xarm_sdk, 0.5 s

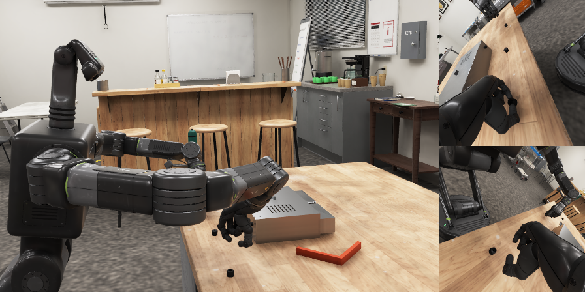R 463 -149 834, -1 0 -100, -50 87 0, 17, tips 17 25 107, 17 69 108, 6 43 74, -10 40 66, -22 39 60. L 445 348 761, 0 0 -100, -26 96 0, 6, tips 18 -33 106, 18 -62 107, 7 -45 63, -10 -43 56, -22 -42 51. Base. Camera 242 -1257 1303, 17 97 -19, 98 -18 -4
right.set_servo_cartesian([462.6, -149.4, 833.9, 179.9, -0.4, -150.0])
right.set_gripper_position(147)
right.move_thumb(16.9, 24.5, 106.6)
right.move_index(17.0, 69.1, 107.9)
right.move_middle(6.2, 43.2, 74.2)
right.move_ring(-10.2, 39.8, 65.7)
right.move_little(-21.7, 39.1, 59.6)
left.set_servo_cartesian([445.3, 348.2, 760.5, -179.7, -0.1, -164.7])
left.set_gripper_position(51)
left.move_thumb(17.6, -32.6, 105.8)
left.move_index(18.0, -61.6, 107.2)
left.move_middle(6.6, -45.1, 62.7)
left.move_ring(-10.0, -43.2, 55.8)
left.move_little(-21.5, -41.6, 51.0)
base.move(0.0, 0.0, 0.0)

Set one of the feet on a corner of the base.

right.set_servo_cartesian([462.7, -149.2, 833.9, 179.9, -0.3, -150.1])
right.set_gripper_position(148)
right.move_thumb(16.7, 24.4, 106.2)
right.move_index(17.0, 69.4, 108.1)
right.move_middle(6.3, 43.5, 73.9)
right.move_ring(-10.3, 39.8, 65.6)
right.move_little(-21.4, 39.1, 59.8)
left.set_servo_cartesian([453.9, 348.2, 790.4, -179.7, -0.2, -162.6])
left.set_gripper_position(0)
left.move_thumb(17.8, -38.0, 103.6)
left.move_index(18.6, -56.4, 105.0)
left.move_middle(6.6, -45.2, 62.6)
left.move_ring(-10.0, -42.8, 55.7)
left.move_little(-20.8, -40.7, 51.9)
base.move(0.1, 0.0, 0.0)
